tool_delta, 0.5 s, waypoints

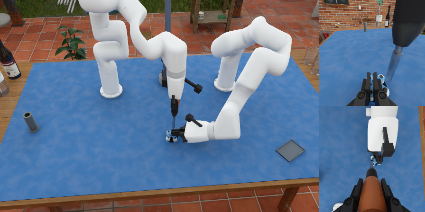R 70 815 842, 3 100 -1, -22 -1 -98, 38. L 82 983 802, -93 31 21, 22 0 98, 5. Camera 1045, 0 71 70, 100 0 0

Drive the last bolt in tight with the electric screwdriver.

R511495498499501500490 L500496493500500501502
